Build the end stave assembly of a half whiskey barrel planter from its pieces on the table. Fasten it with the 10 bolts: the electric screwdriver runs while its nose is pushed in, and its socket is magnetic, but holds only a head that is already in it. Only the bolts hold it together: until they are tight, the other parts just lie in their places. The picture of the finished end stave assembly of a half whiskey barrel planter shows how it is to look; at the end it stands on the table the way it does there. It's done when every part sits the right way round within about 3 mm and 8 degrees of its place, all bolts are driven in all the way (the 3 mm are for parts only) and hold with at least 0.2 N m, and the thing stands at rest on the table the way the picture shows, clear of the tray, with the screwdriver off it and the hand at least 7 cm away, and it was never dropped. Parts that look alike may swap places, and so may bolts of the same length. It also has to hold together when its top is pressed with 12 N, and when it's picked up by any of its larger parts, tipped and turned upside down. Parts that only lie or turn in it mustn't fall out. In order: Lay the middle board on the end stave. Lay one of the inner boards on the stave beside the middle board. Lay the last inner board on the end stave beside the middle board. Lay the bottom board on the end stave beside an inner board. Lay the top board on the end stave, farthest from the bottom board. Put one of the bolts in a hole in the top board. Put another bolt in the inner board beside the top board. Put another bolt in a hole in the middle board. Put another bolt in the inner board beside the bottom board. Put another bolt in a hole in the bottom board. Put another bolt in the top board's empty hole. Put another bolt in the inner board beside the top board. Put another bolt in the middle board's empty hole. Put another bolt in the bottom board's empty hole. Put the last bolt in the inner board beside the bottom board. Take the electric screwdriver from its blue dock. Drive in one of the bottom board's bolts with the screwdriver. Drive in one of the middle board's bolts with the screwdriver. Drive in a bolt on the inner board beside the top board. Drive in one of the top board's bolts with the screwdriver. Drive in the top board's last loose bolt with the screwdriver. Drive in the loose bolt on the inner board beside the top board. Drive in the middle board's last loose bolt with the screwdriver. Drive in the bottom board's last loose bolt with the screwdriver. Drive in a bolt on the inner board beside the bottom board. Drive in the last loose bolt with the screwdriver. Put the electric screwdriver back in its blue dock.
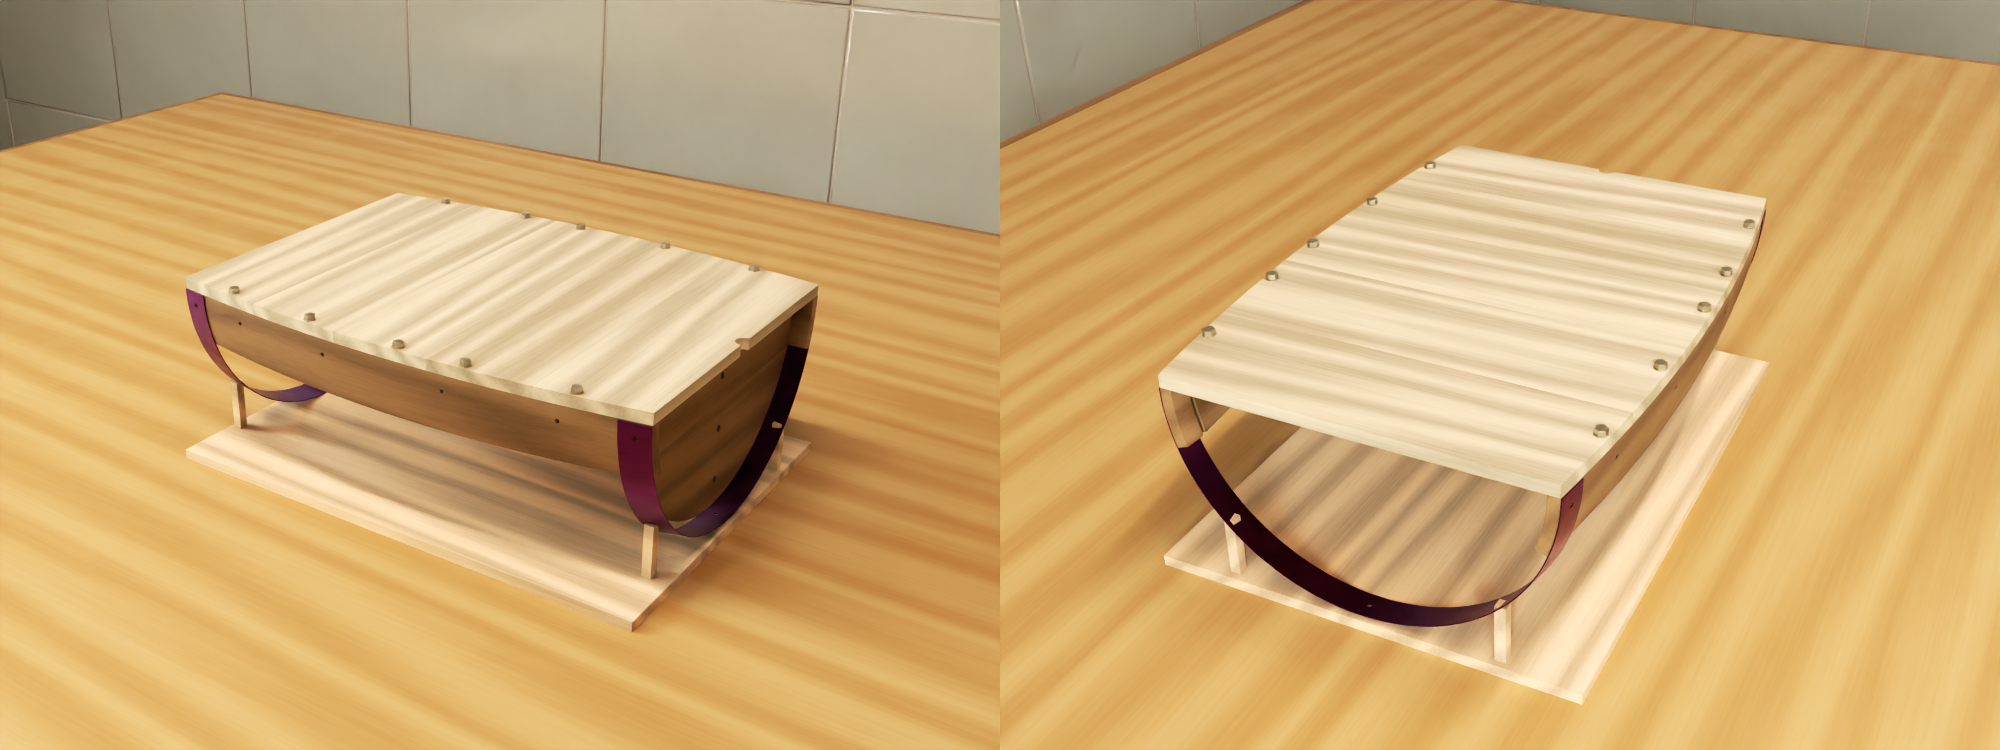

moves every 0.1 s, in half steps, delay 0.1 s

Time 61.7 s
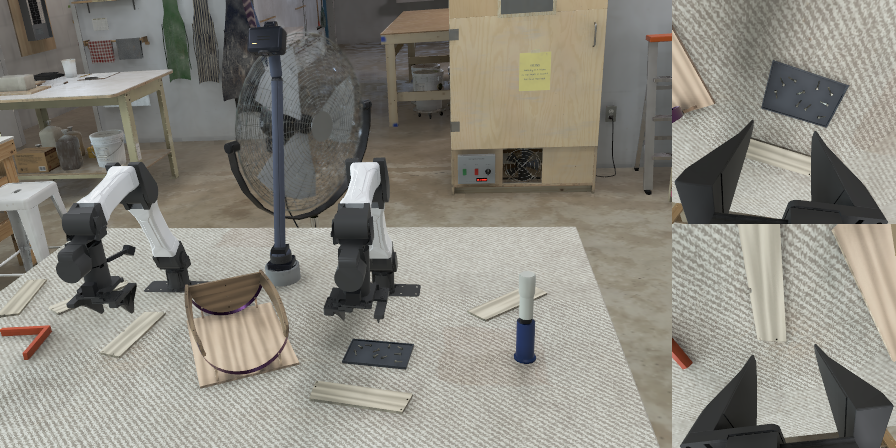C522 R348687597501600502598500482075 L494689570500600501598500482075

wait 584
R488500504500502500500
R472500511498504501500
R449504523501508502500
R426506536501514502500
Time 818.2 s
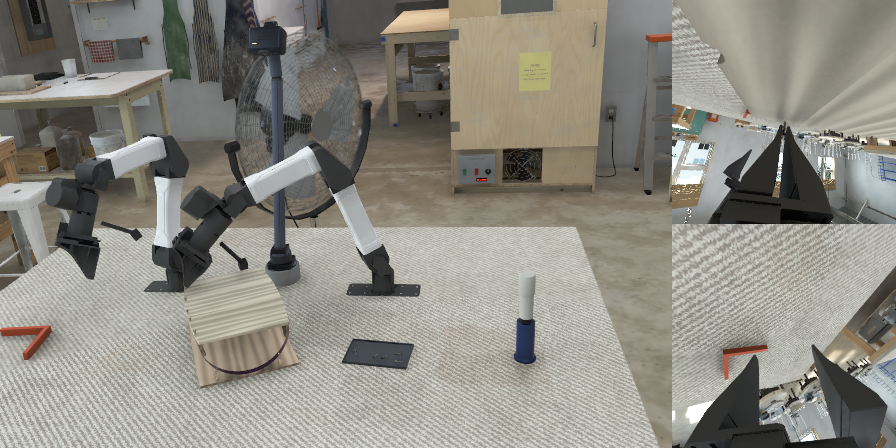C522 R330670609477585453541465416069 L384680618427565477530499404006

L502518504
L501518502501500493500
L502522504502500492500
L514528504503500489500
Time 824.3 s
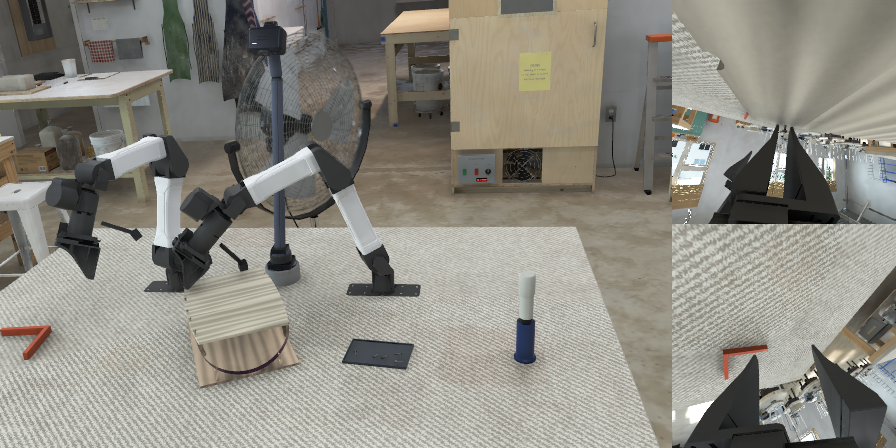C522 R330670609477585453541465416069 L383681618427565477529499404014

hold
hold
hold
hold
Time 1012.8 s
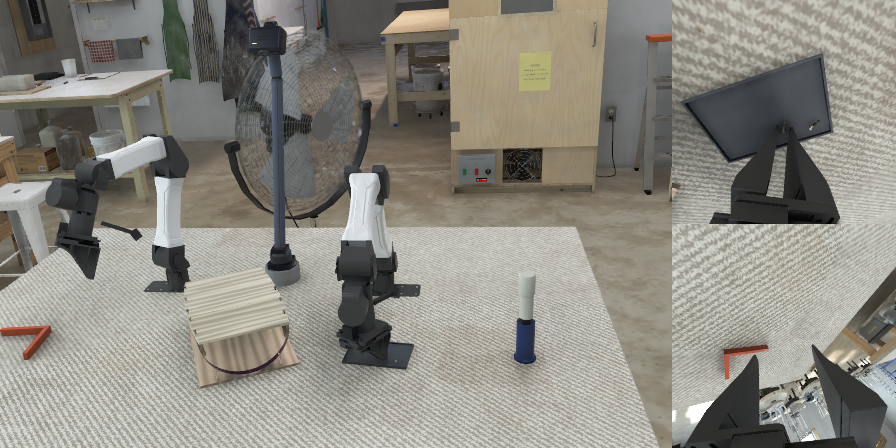C522 R330670609477586454541465416069 L504712567510599491570487430014

L498504501503500501497
hold
L500504500500500500497
hold
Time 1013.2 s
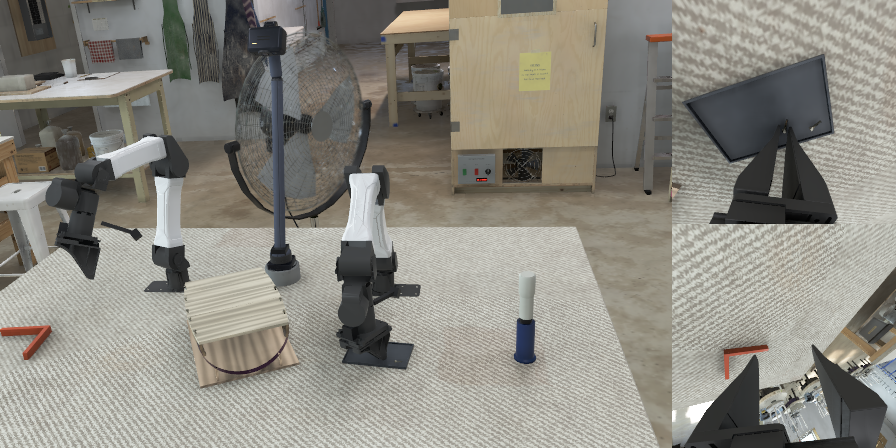C522 R330670609477586454541465416069 L504712568509599492571488430007

L501504497499502498497
hold
hold
L504502498499500498506
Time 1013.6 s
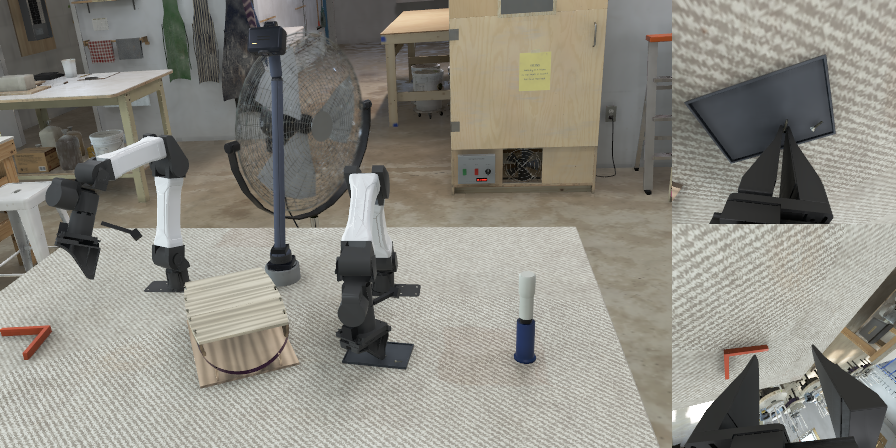C522 R330670609477586454541465416069 L504713568509599492570488430006

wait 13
L503500496
L504486498
L504470498499508498500
L500470504504534500500
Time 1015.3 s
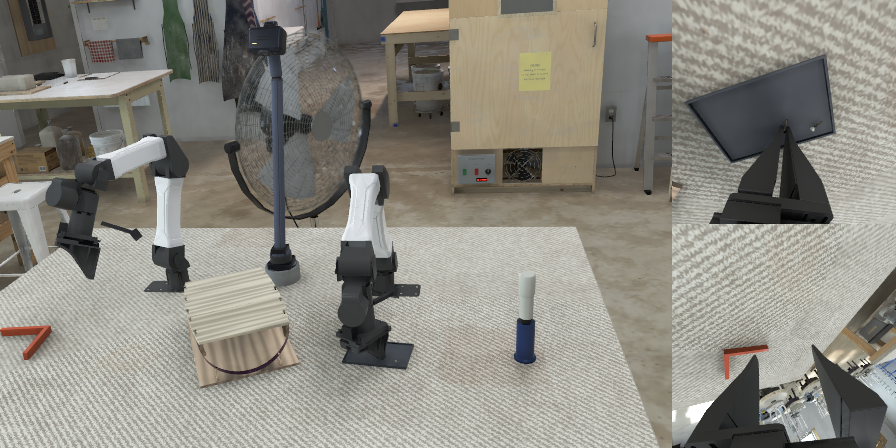C522 R330670609477586454541465416069 L504712568509599493570488430006

L499480512507564501500
L498488513510590501500
L496496514513604502500
L497502506510600501500
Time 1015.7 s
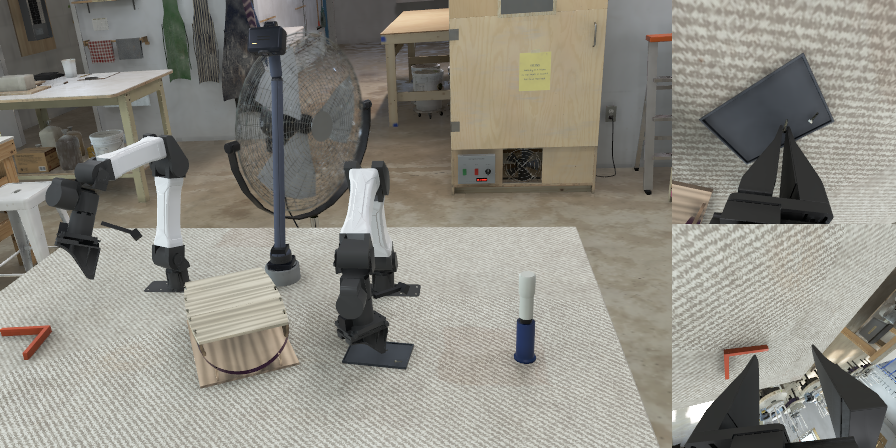C522 R330670609477586454541465416069 L504709569506600495539492408006

L496510502507586501500
L496518502505556502500
L497526504
L496520502503510501500
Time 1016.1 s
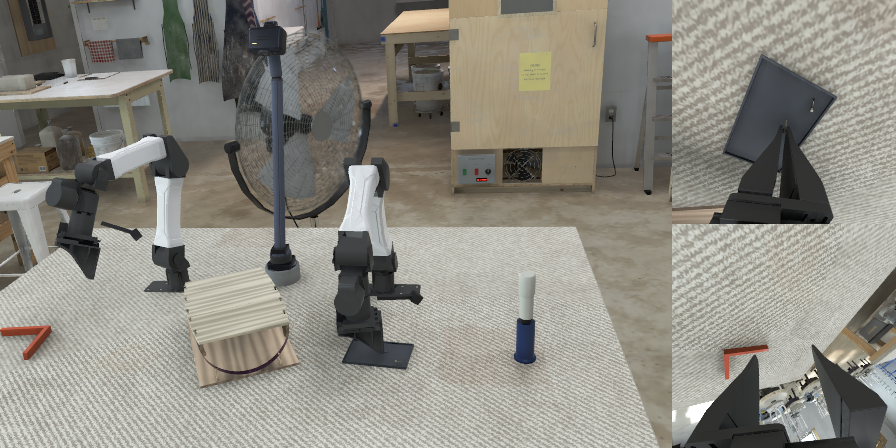C522 R330670609477586454541465416069 L504711570504600497495498400006

hold
L500506500500500500500
L502500499498500501514
L500500500500500500508
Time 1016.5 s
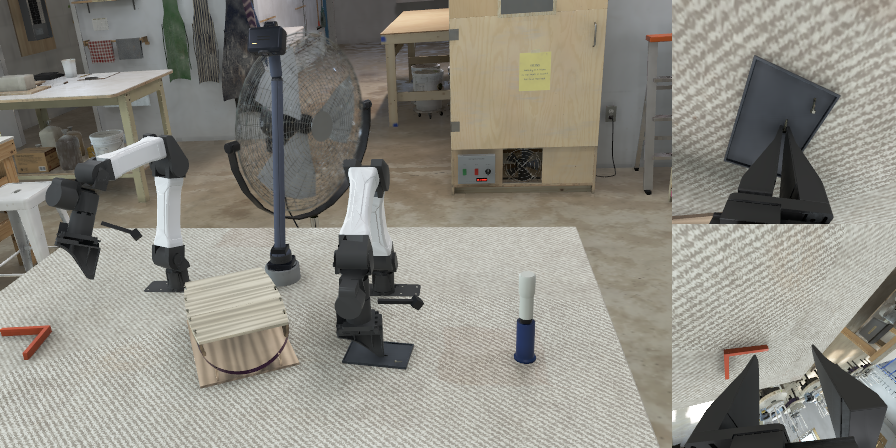C522 R330670609477586454541465416069 L504712570504600497493498400006

hold
hold
L502498499
L499486498498500496500
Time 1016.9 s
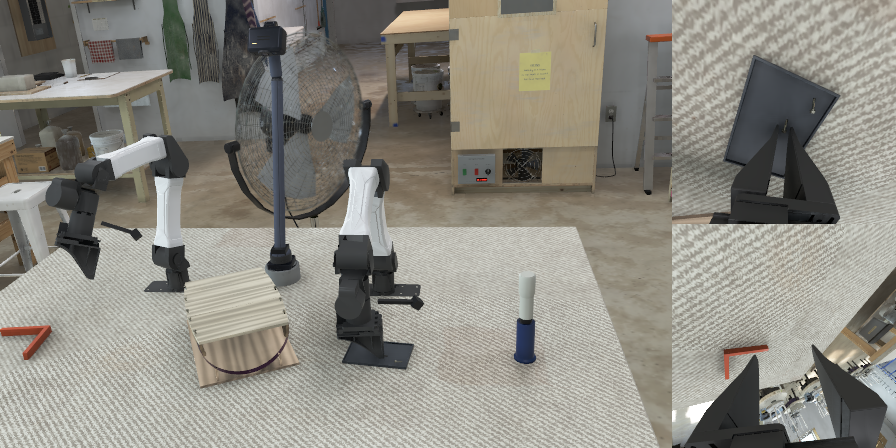C522 R330670609477586454541465416069 L504712570504600498493498400014

L497476499499500489500
L502478499499498464500
L504484500497498440500
L502492499494500435500
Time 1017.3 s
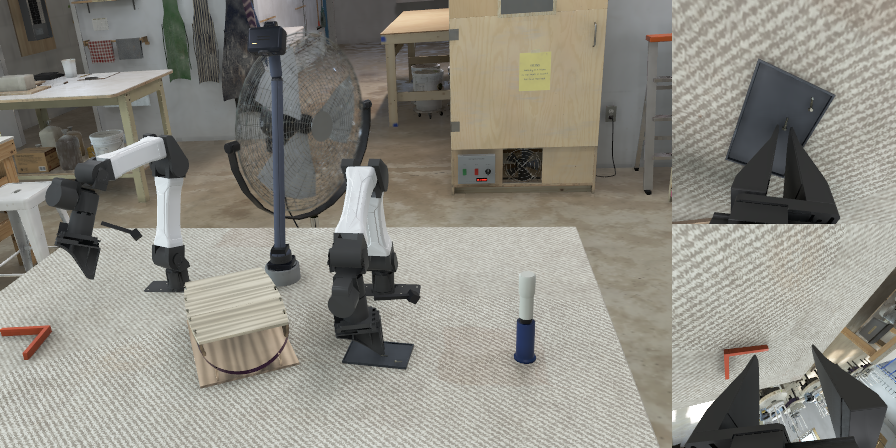C522 R330670609477586454541465416069 L504709570521598497494499400014

L499494498492502447500
L498494496493502470500
hold
hold
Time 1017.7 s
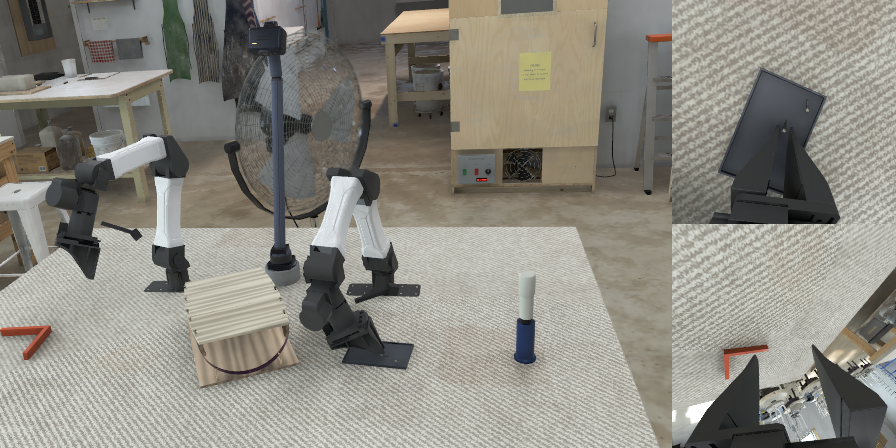C522 R330670610477586454541465416069 L504708570543590493492496400014

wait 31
L499502498
L499504498499506498500
L500508500499512498500
L501516502
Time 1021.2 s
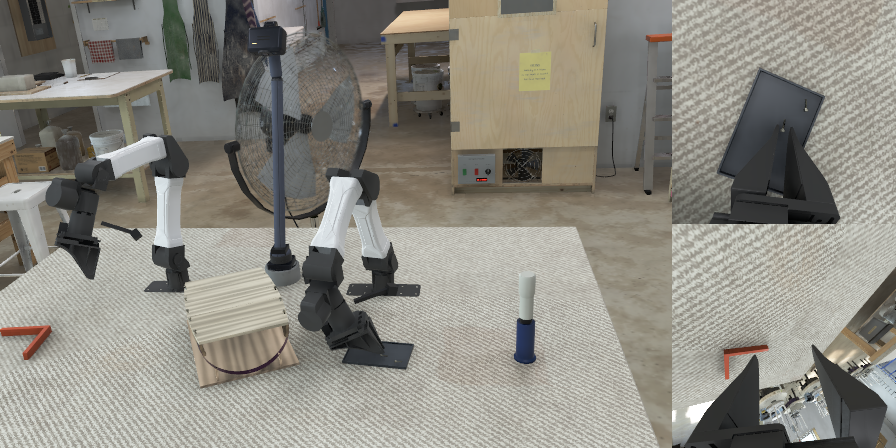C522 R330670609477586454541465416069 L504709570543590492489496401014

L502518504502506499500
L501514502502502499500
L498512501
L498508501503500501500
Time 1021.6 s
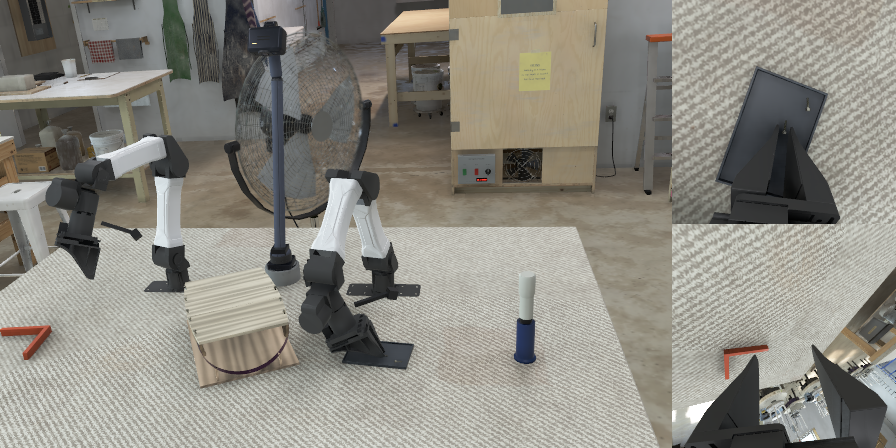C522 R330670609477586454541465416069 L504711570543590491487496401014

L501504502501500502497
L498504501501500502500
L498506501501500502497
hold
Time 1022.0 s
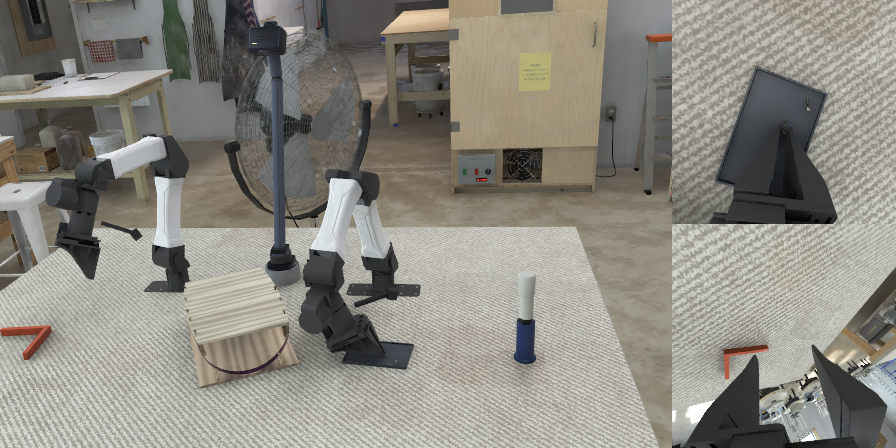C522 R330670609477586454541465416069 L504711570543590491488496401007

L498504501501500502497
hold
hold
L498506501501500502506
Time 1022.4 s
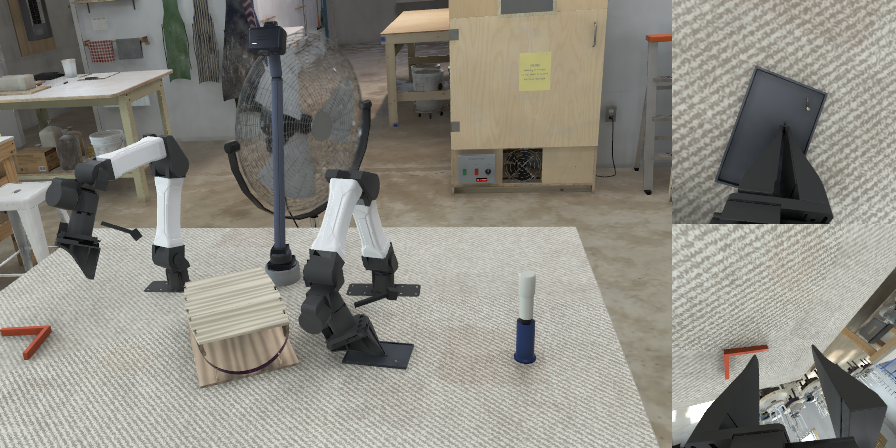C522 R330670609477586454541465416069 L504711570543590491487496401006

hold
hold
L499504503
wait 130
L498494501
L497476499499500503500
L484452504494498506500
L459430513484496513500
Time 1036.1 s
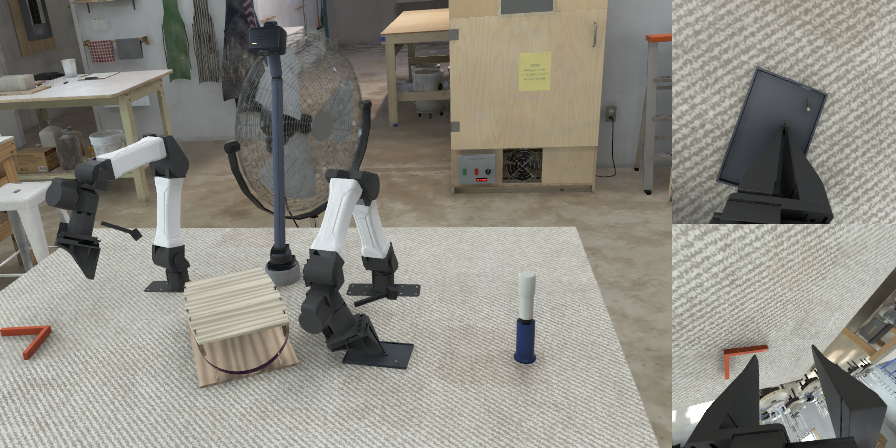C522 R330670609477586454541465416069 L504710571543590492487497401006

L437414527477496521500
L421404543474494528500
L420400557474494532500
L424400570475494534500
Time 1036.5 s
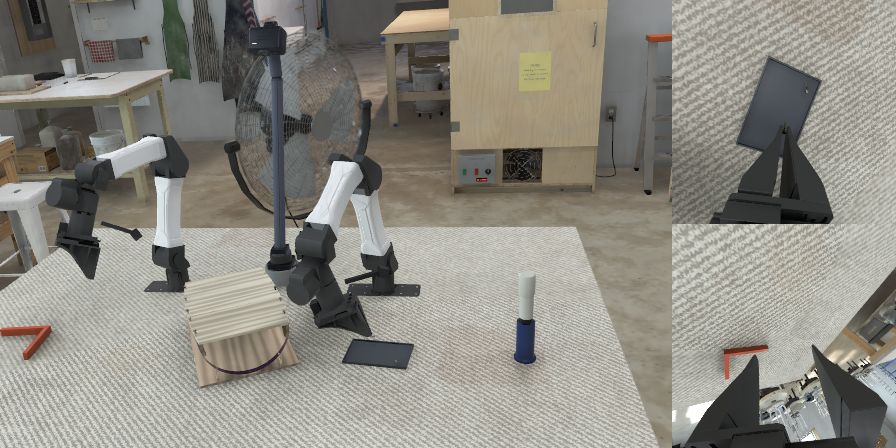C522 R330670609477586454541465416069 L493695575532593481491483402006

L426410581475494538500
L424428582478494544500
L412456577482494551500
L397486570488494557500
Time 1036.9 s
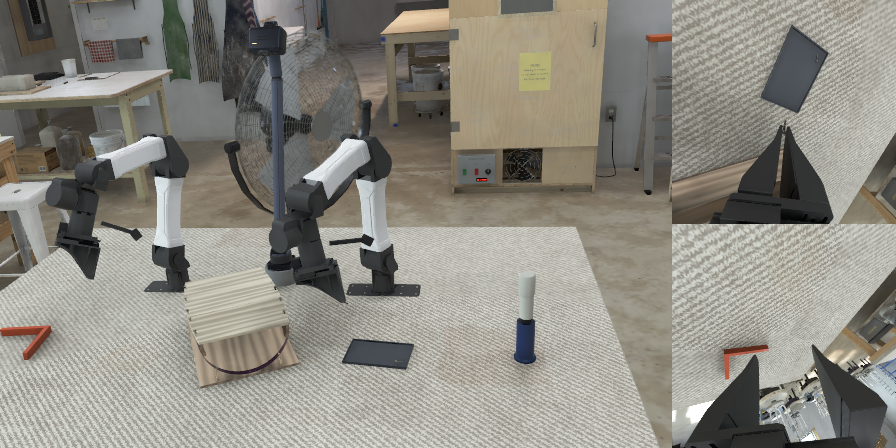C522 R330670609477586454541465416069 L480681588510594468501467405006

L381500569491494564500
L374502575497496565500
L376494585502500567500
L381488592507504564500
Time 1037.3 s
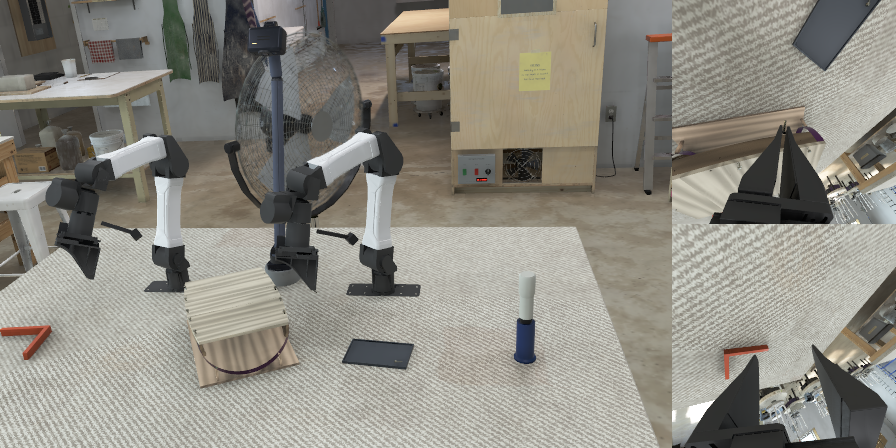C522 R330670609477586454541465416069 L460680600477590463516466407006

L388484599514506563500
L398480605519508560500
L413478608523510556500
L431476603524510548500
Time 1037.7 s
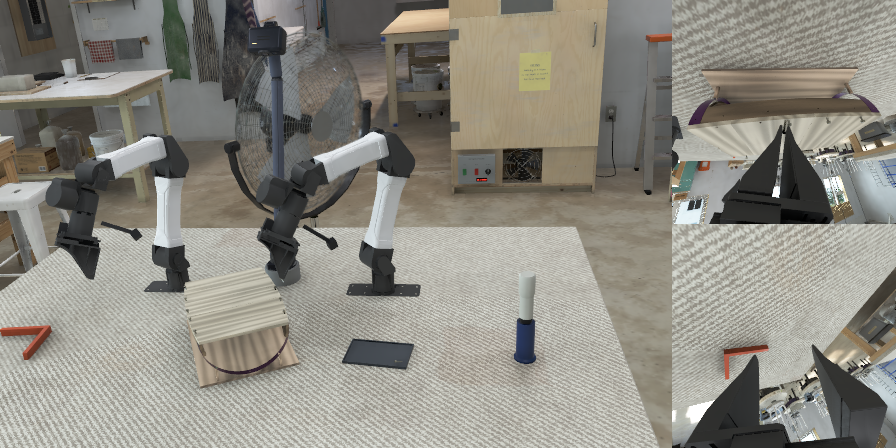C522 R330670609477586454541465416069 L441677617444578471523482404006

L449480587521510539500
L465486566517508527500
L479498545511506517500
L487510527507504510500
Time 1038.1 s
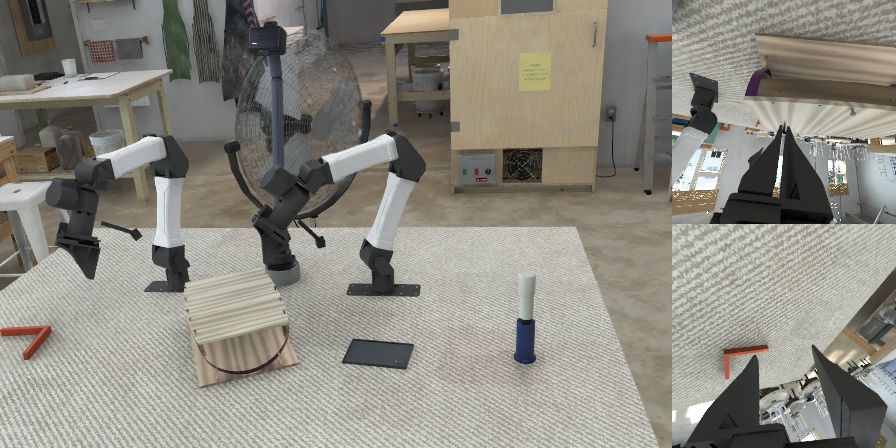C522 R330670609477586454541465416069 L432674631427566483520498402006

L494518515
L497522506
L497518504
L499510503
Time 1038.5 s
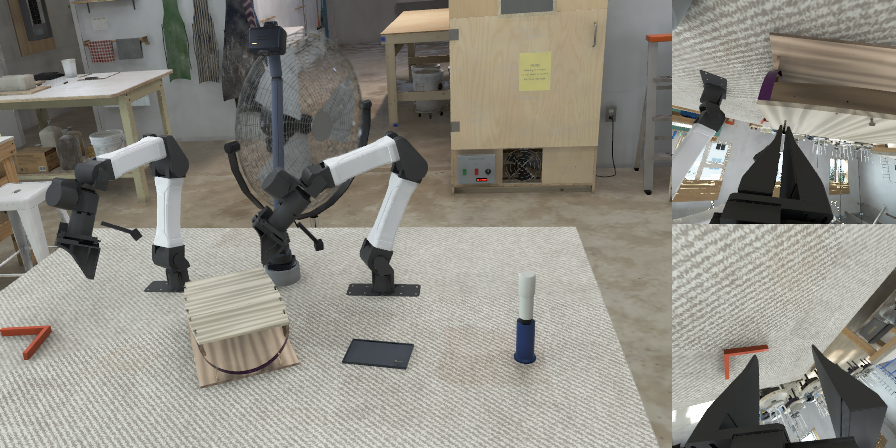C522 R330670609477586454541465416069 L431677633425565485520500402006

hold
hold
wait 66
L499500503
L501506502496500502500
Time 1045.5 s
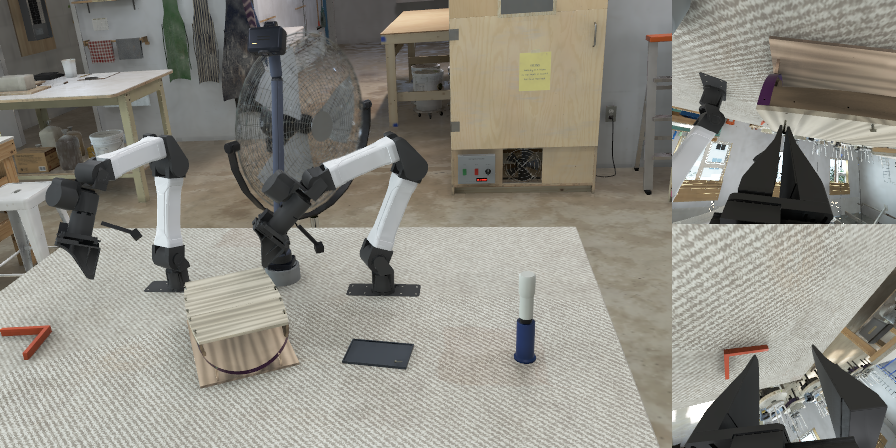C522 R330670609477586454541465416069 L431678633425565485519500402006

L503508501494500501500
L503510501
L503510501497502499500
L505512502499502498500
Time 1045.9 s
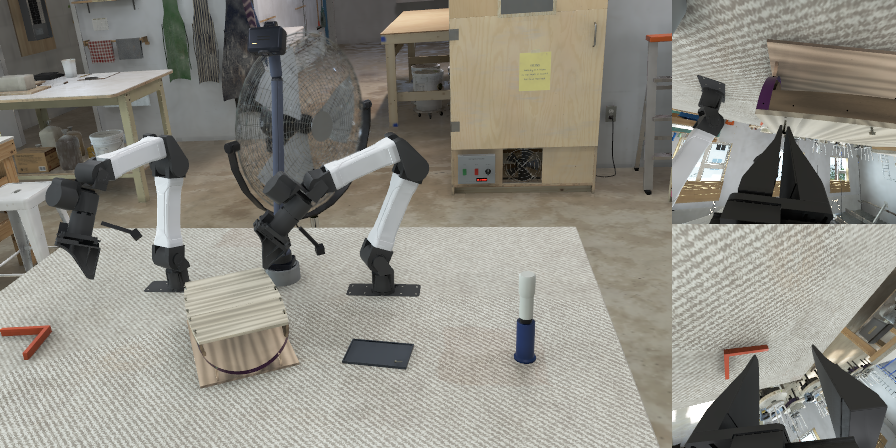C522 R330670609477586454541465416069 L432679633425565484519498402006

L504512503500502496500
L498508501501500497500
L496506500
L494506501
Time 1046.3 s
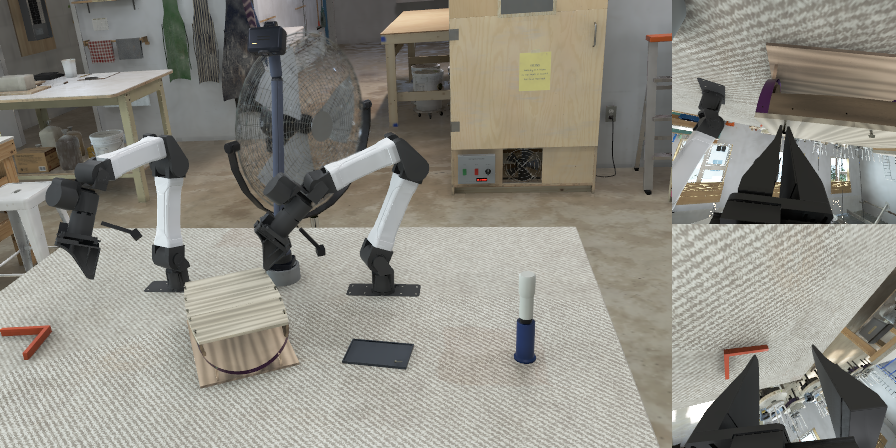C522 R330670609477586454541465416069 L432680633426565484519498402006

L494506501
L496506500
L504510500502500495500
L520518503503500489500
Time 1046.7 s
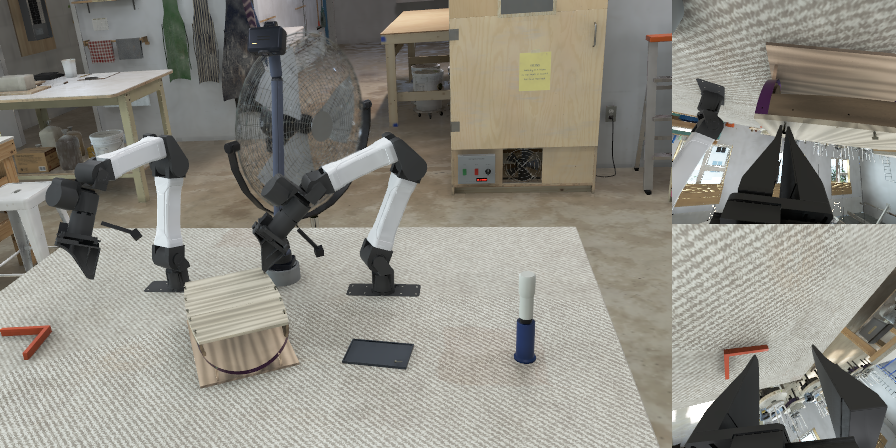C522 R330670609477586454541465416069 L431681633427566484519498402006

L531522506504500486500
L531524506
hold
L531526506
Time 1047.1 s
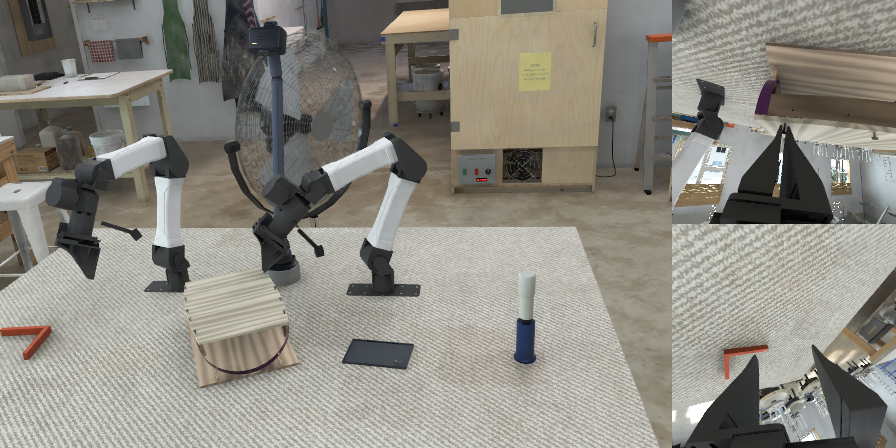C522 R330670609477586454541465416069 L431681633426566484519498402006

hold
hold
hold
hold
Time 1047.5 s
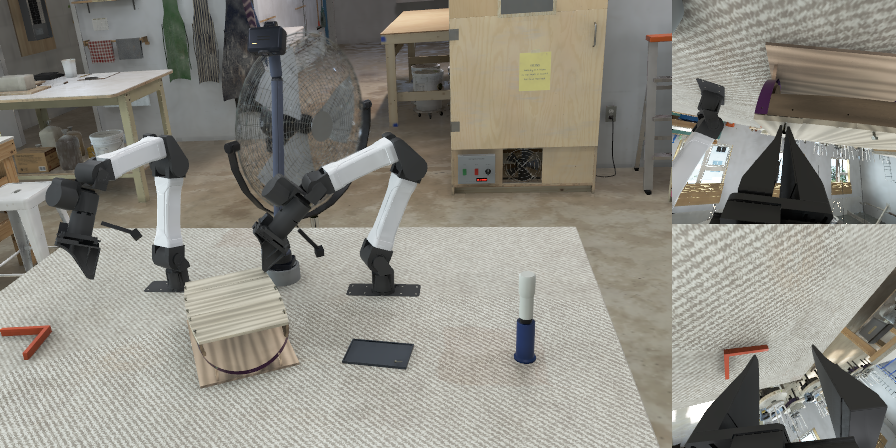C522 R330670609477586454541465416069 L431681633426566484519498402006

hold
hold
hold
hold
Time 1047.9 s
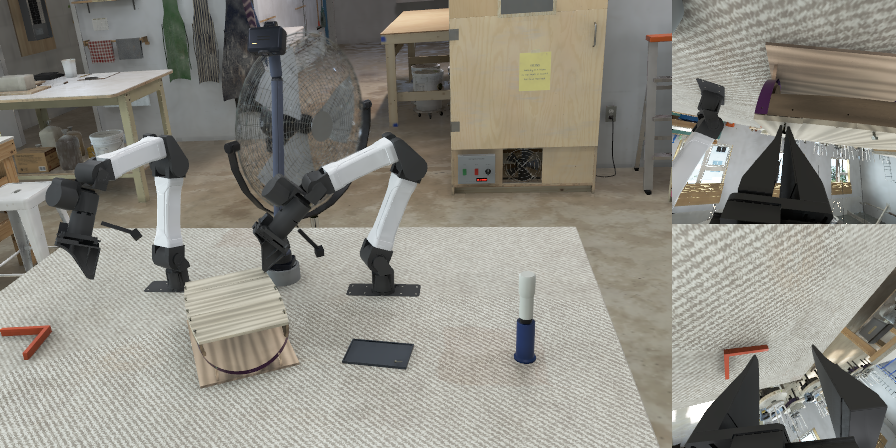C522 R330670609477586454541465416069 L431681633426566484519498402006

hold
hold
hold
hold
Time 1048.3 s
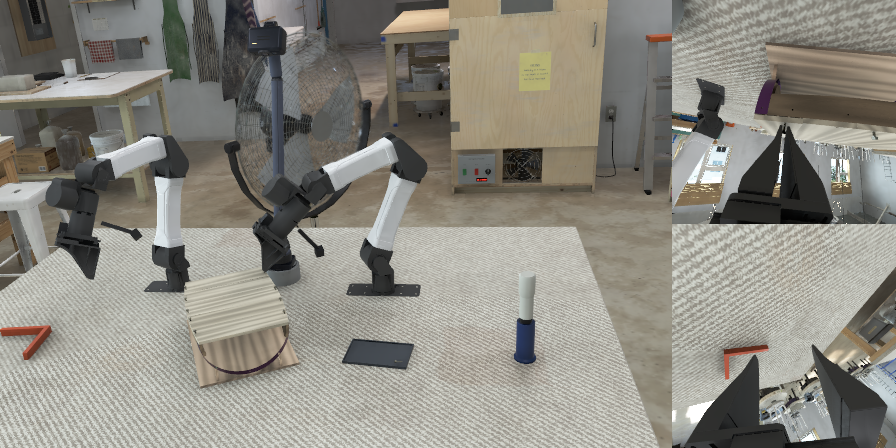C522 R330670609477586454541465416069 L431681633426566484519498402006

hold
hold
hold
hold
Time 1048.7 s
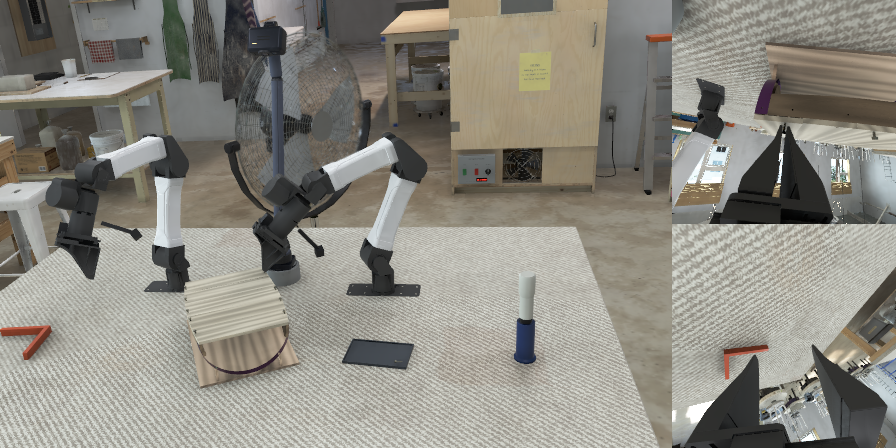C522 R330670609477586454541465416069 L431681633426566484519498402006

hold
hold
hold
hold
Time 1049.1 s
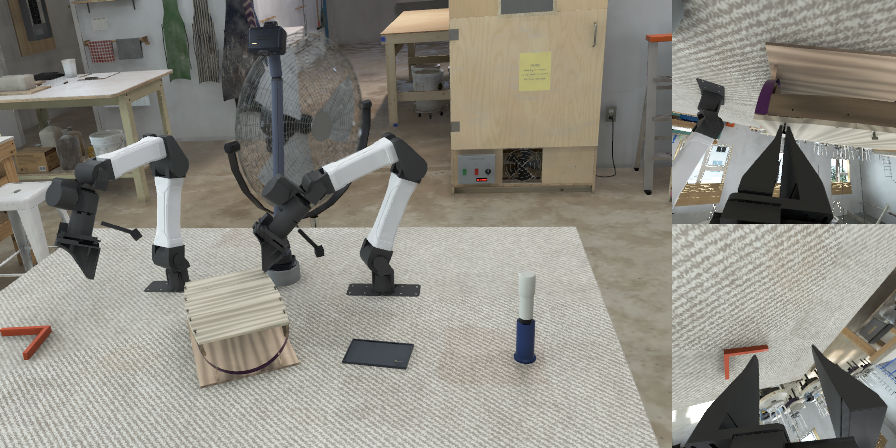C522 R330670609477586454541465416069 L431681633426566484519498402006

hold
hold
hold
hold
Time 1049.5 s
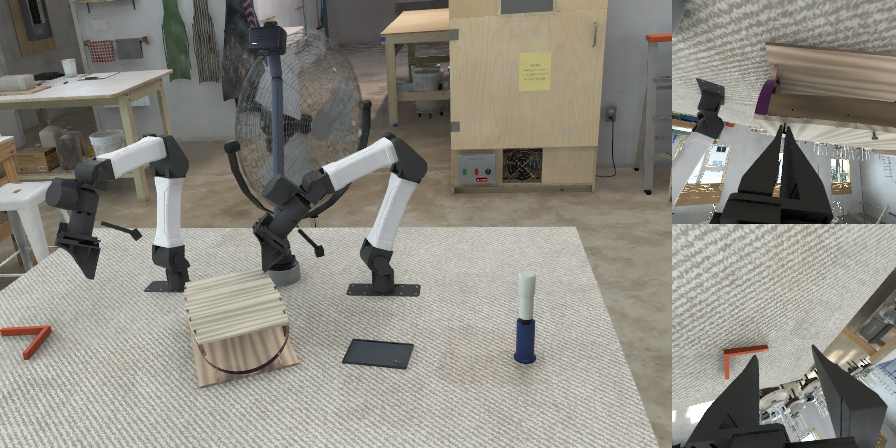C522 R330670609477586454541465416069 L431681633426566484519498402006

hold
hold
hold
hold
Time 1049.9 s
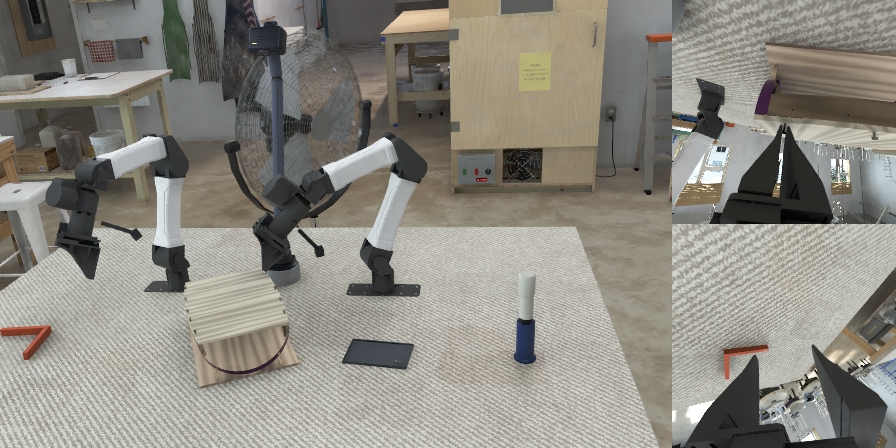C522 R330670609477586454541465416069 L431681633426566484519498402006

hold
hold
hold
hold
hold
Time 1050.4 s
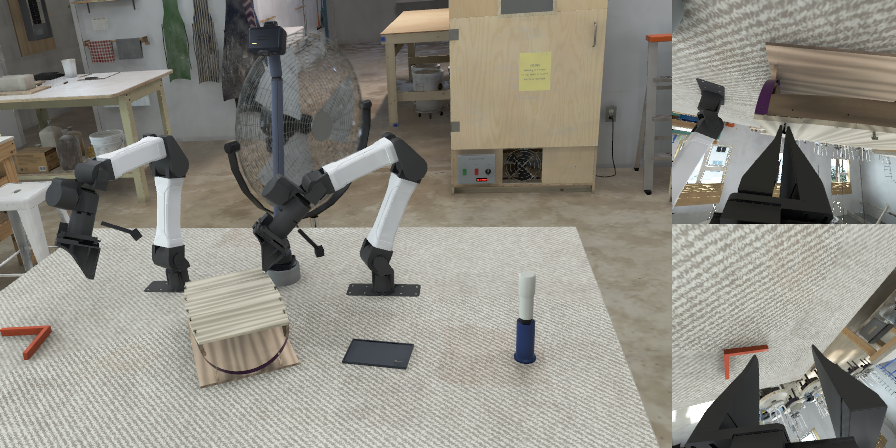C522 R330670609477586454541465416069 L431681633426566484519498402006

L525520505502500487515
L513506502502500495508
L504498498500500500500
L501494497
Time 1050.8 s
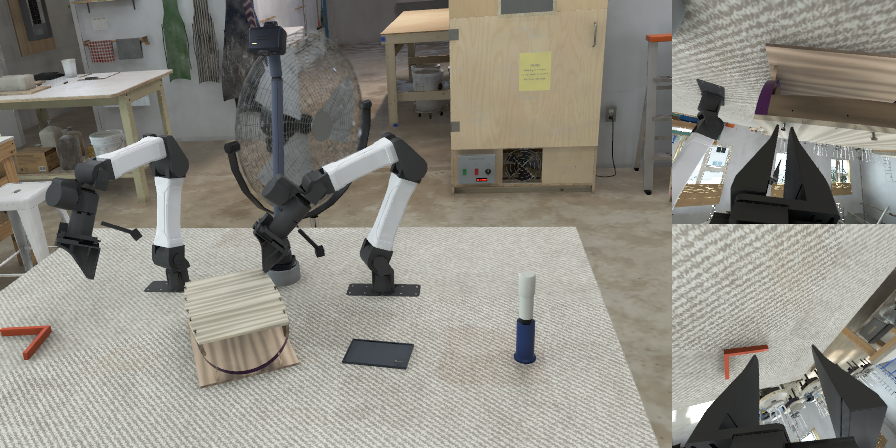C522 R330670610477586454541465416069 L432681632426566484519498402014

hold
hold
L500494500
hold
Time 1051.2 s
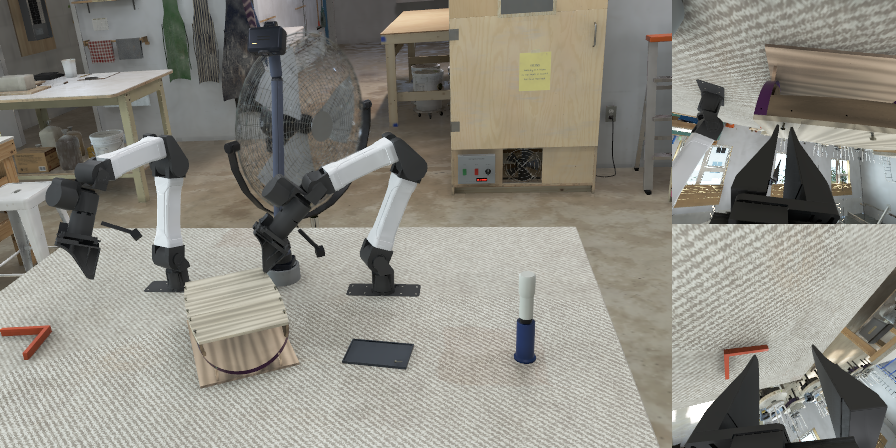C522 R330670610477586454541465416069 L432681632426566484519498402014

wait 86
L503492501
L507486501
L512480501
L513472502
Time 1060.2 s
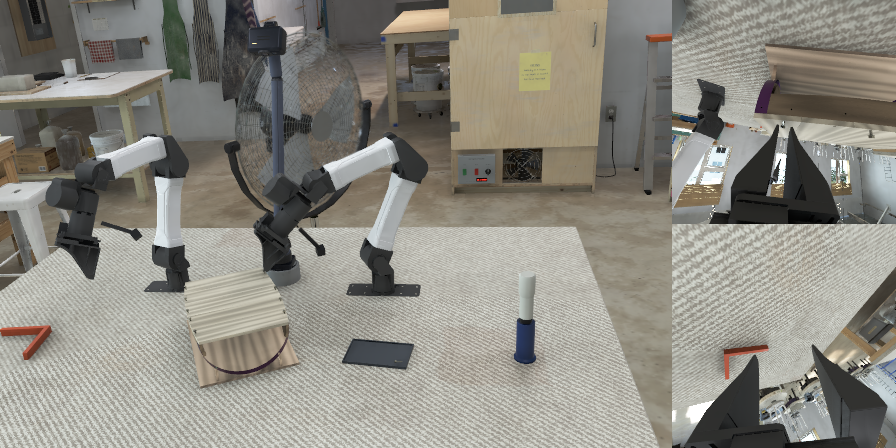C522 R330670610477586454541465416069 L433679632426566484519498402014

L515470490497500499500
L518478461493498490500
L524490428488496482500
L533496398484494475500
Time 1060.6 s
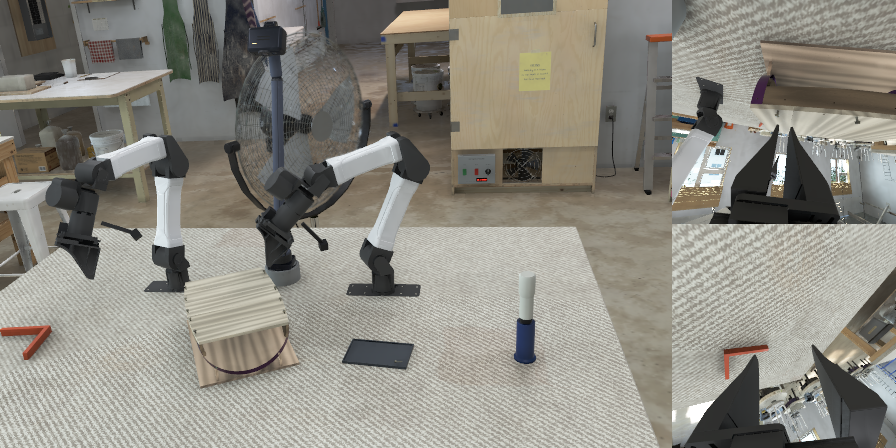C522 R330670610477586454541465416069 L436676627430569481520493402014

L543502381482494471500
L553506376483494468500
L562512380485494467500
L571520384489494467500
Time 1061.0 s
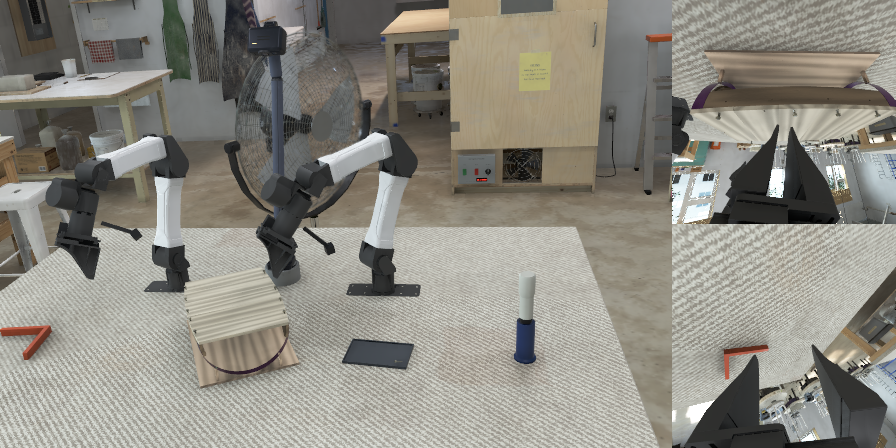C522 R330670610477586454541465416069 L444677606444577471521479405014

L579528389492496468500
L586534394495496469500
L593538399497498470500
L598538408501498472500
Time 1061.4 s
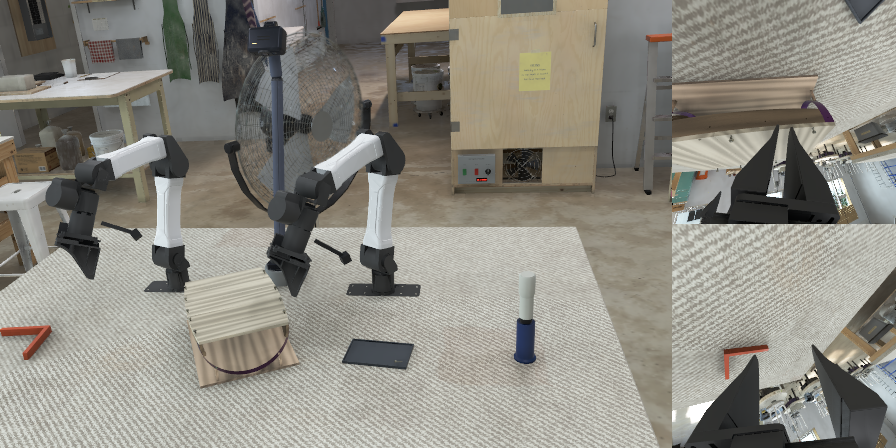C522 R330670610477586454541465416069 L458683588460585466519471406014

L606540415504500473500
L610540422505500475500
L614540429507500476500
L617540439511502478500
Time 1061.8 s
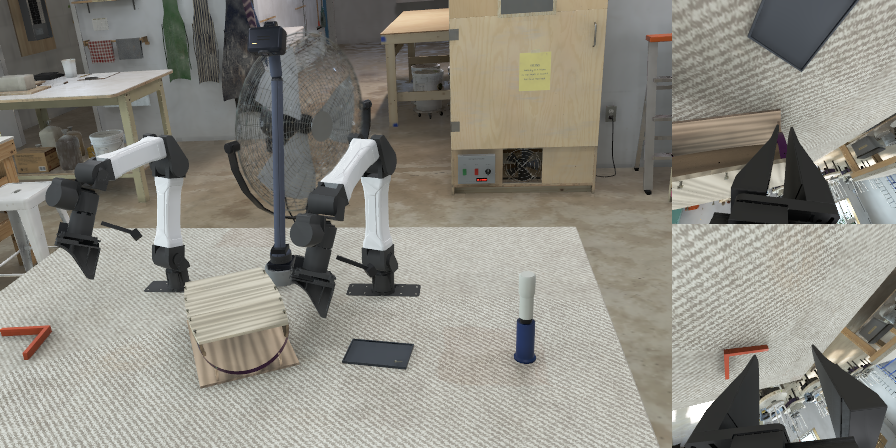C522 R330670610477586454541465416069 L476689574474591467515470406014

L621542446512502480500
L623544454514502483500
L619544463513502486500
L607542474512502489500
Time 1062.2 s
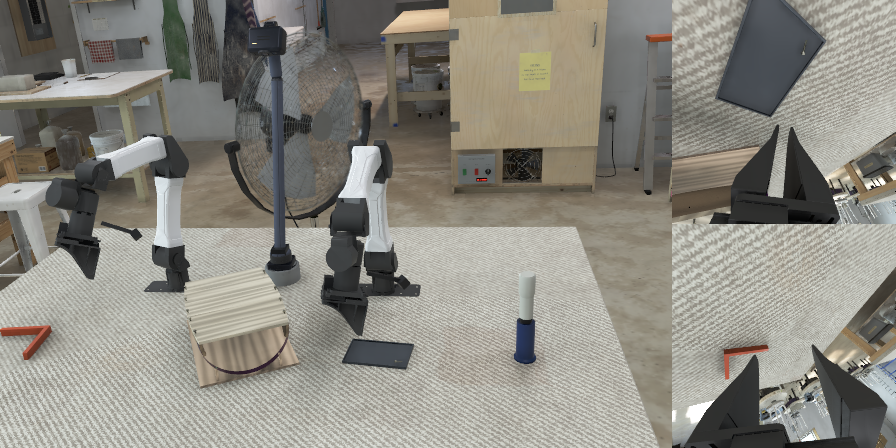C522 R330670610477586454541465416069 L497697565484595474510475404014

L587538485511502492500
L565536494
L543536499508500498500
L523534501
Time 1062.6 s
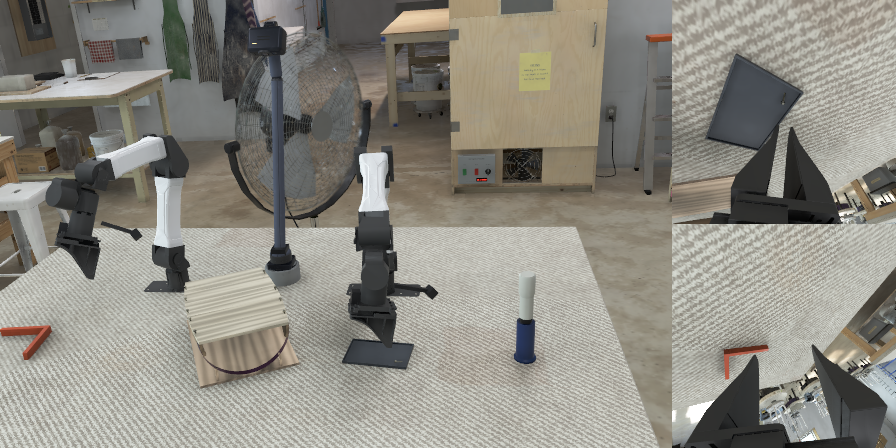C522 R330670610477586454541465416069 L510703563488597479509480403014

L509534504
L502534504
L499530503
hold
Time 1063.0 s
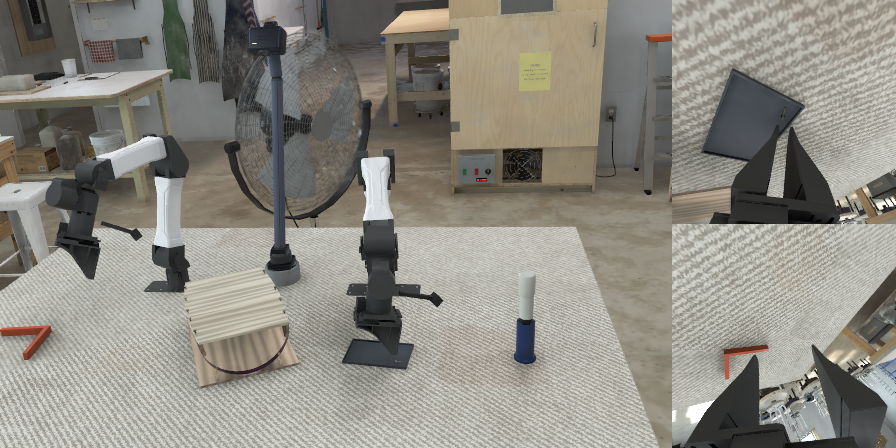C522 R330670610477586454541465416069 L511708563488597480509481402014

hold
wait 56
L498504496498496501500
L497500490497488499500
L499500489497480499500
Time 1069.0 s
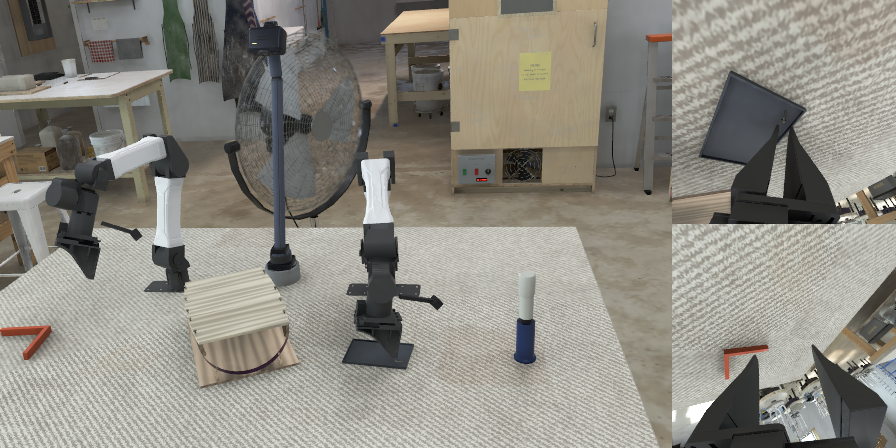C522 R330670610477586454541465416069 L511708563488597479510480403014

L497500490498478501500
L497506495498484501500
L498514501500492500500
L500520504
